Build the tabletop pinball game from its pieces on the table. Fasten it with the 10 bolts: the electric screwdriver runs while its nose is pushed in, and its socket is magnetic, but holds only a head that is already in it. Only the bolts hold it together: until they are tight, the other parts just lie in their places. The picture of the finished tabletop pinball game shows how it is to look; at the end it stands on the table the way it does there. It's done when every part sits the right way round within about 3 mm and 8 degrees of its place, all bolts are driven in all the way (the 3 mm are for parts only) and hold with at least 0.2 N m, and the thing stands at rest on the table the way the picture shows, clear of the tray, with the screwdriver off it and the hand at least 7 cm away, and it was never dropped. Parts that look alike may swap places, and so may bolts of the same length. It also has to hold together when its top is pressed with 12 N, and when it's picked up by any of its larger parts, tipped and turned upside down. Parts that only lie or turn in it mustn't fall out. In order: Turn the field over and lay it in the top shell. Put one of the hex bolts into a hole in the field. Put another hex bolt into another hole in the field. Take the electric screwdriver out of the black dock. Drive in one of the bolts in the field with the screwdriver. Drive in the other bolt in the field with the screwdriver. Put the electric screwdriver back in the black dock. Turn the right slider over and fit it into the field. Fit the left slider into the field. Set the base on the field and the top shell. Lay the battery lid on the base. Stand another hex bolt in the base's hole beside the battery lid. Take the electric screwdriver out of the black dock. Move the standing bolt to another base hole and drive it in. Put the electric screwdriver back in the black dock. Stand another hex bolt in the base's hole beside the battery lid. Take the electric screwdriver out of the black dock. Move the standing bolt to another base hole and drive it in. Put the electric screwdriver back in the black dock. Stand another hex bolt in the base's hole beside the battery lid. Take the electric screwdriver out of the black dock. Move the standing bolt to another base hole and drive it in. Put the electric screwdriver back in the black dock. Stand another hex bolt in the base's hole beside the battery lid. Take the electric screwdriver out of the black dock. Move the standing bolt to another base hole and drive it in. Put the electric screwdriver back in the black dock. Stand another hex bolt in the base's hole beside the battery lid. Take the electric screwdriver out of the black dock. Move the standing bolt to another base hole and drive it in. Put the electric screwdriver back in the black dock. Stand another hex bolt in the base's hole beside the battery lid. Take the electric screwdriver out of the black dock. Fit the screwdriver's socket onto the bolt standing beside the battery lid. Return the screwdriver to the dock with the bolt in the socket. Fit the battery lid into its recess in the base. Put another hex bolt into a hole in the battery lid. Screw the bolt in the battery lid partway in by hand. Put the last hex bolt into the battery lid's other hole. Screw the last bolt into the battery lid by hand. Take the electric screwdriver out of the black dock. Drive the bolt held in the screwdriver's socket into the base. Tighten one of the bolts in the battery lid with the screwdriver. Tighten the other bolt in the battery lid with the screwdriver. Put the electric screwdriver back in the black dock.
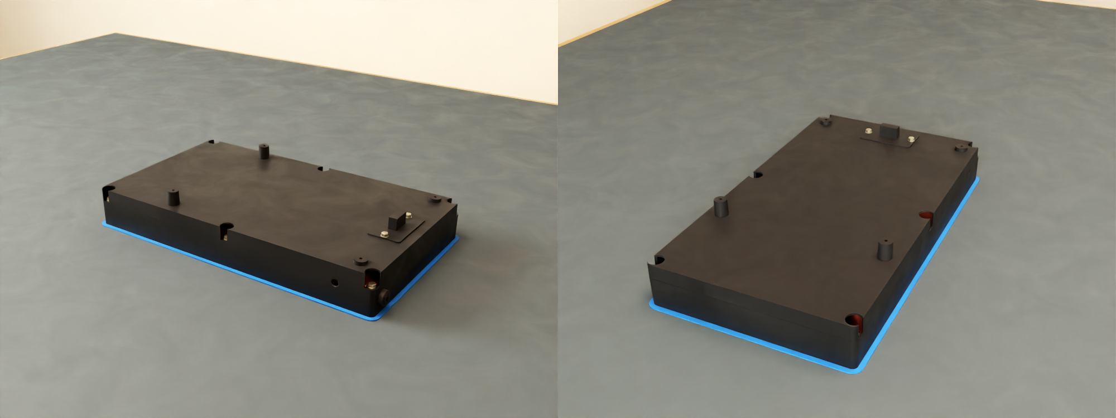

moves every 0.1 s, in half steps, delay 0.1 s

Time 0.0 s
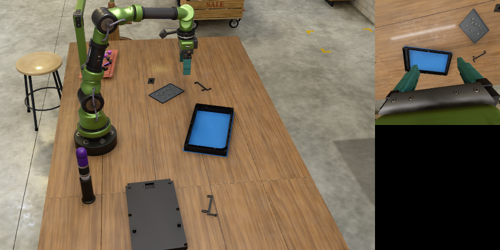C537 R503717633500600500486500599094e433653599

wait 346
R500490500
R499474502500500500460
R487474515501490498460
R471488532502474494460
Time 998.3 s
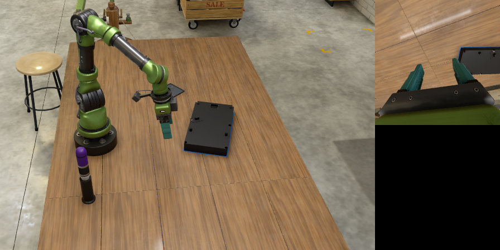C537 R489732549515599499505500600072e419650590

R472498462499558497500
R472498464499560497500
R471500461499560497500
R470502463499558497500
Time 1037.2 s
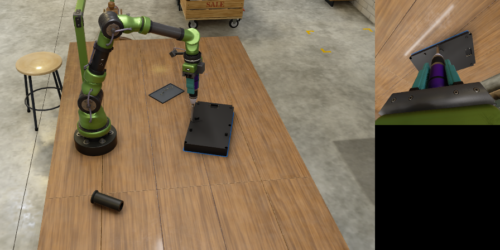C537 R512734619505600496538502593038e439654594

hold
R496502501
R496502499
R499502497
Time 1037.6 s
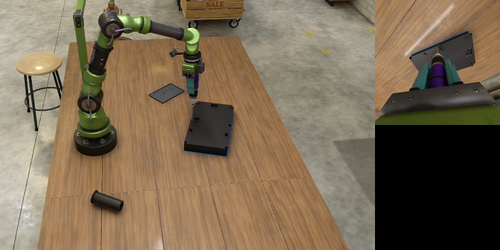C537 R512734619506600496538502593038e439654594

R501500496
R503500497
R504500499499500502500
R504500501
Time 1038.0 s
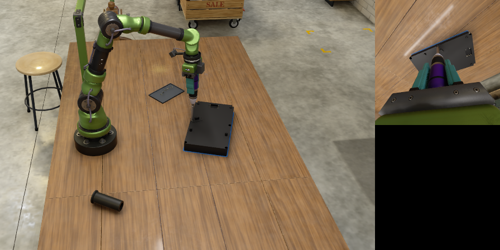C537 R512734618505600497538501593038e439654594

R501500504
R498500506
R495500503
R494500500
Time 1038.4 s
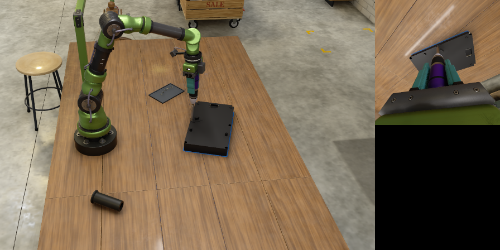C537 R512734619505600496538502593038e440654594

R497500497
R500500494
R504500493
R508500496
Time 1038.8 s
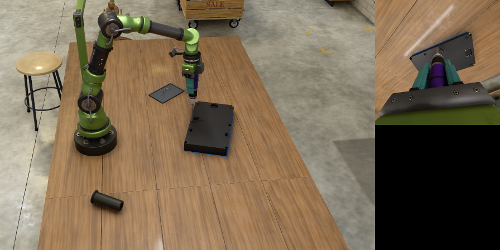C537 R511734618505600497538501593038e439654594

R506500502
R504500506
R500500506
R496500507
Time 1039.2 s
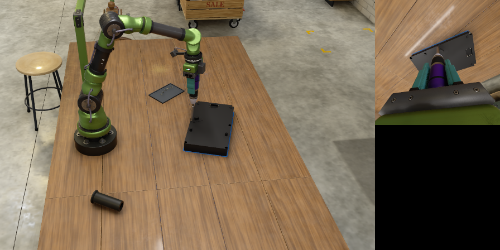C537 R512734618504600496538502593038e440655594

R494502504
R498502499
R499502496
hold
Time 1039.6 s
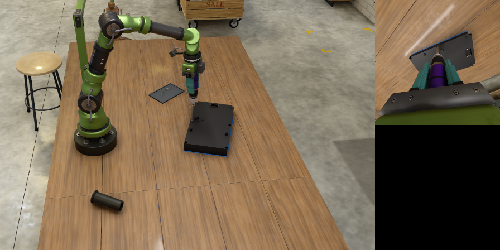C537 R512734619505600496538502593038e439654594

hold
hold
hold
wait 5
R500502500500510500500
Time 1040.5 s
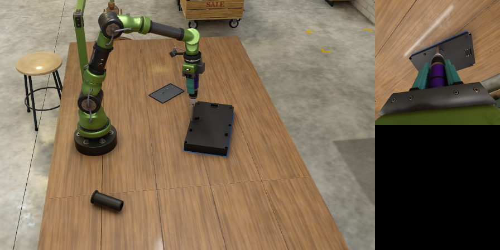C537 R512734619505600497538501593038e439654594

R502502501500526500500
R502502501499536502500
R499500502500538500500
R497498501500536500500
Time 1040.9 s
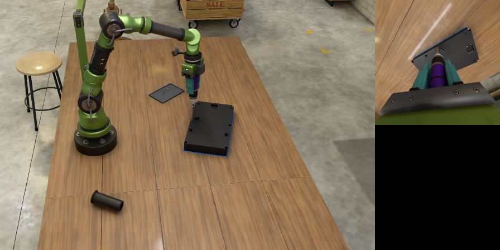C537 R512735619504600496552502585038e440655594

R498498499500536500500
R501498498500538500500
R503498499498538499500
R504498501498536499500
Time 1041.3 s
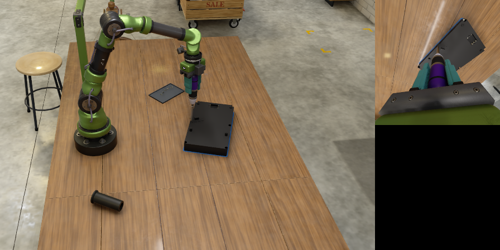C537 R511735619503600495574501567038e440655595

R503498503500536500500
R501498503501536498500
R497498501501536498500
R498498499500536500500
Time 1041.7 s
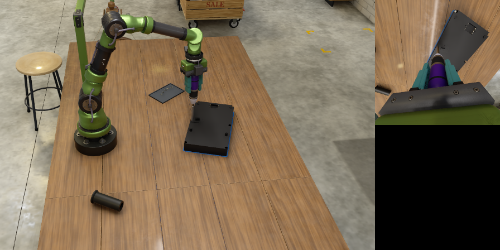C537 R512735619501600494590501544038e441655596

R501498498500536500500
R500498500500536500500
R499498502500538500500
R499498502500538500500
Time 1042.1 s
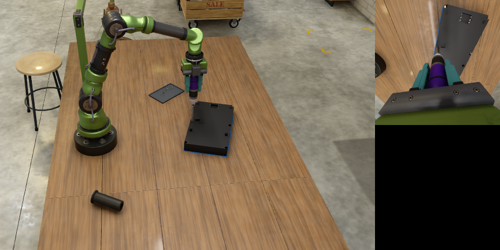C537 R512735619500600494598501517038e441655597

R500498500500536500500
R500498500500524500500
R500498500500510500500
hold
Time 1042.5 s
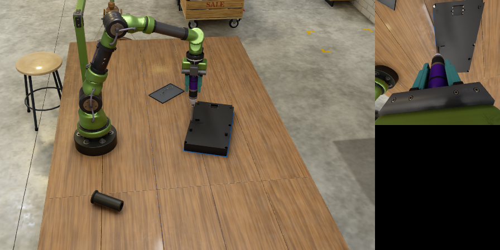C537 R511735619498600494600501492038e442656597

hold
hold
hold
hold
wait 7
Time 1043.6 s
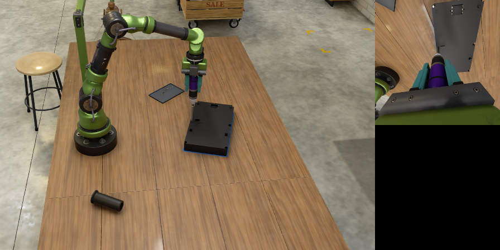C537 R511735619498600494600501491038e442656597

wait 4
R500496500
R500492500
R503488499
R503486499
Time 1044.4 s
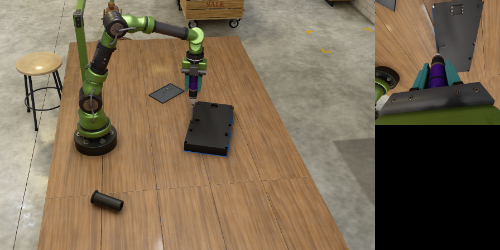C537 R511734619498600494600501491038e442655597

R501486498
R500488500
R499486502500504500500
R497482501500508500500
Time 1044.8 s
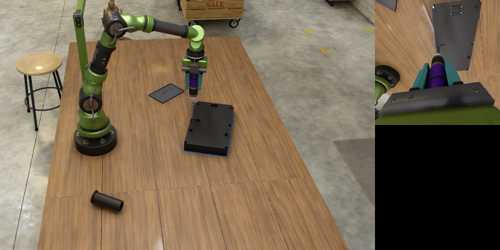C537 R512732619498600494600501491038e442655597

R497486501500514500500
R497492503500520500500
R494496506500526500500
R492496506500532500500
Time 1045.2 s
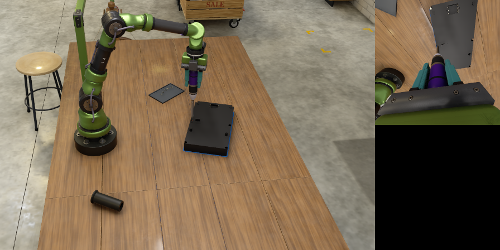C537 R511729619497600495598501481038e441655597

R492496504500534500500
R494496504500532500500
R494496504500530500500
R494496504500526500500
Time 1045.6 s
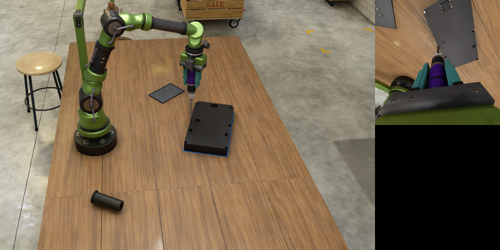C537 R510729620496600496591501458038e440655598

R495496503501520498500
R497496501501516498500
R497496501500512500500
R497498501499508502500
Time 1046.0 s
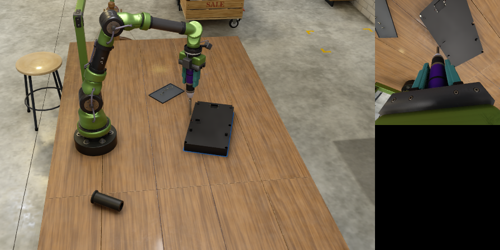C537 R509728621496600497582501443038e439654598

R499498502500504500500
hold
hold
hold
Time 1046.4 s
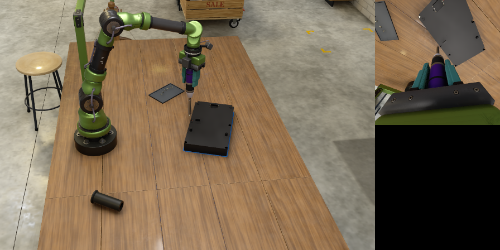C537 R508728621496600497580501440038e439654598

hold
hold
hold
hold
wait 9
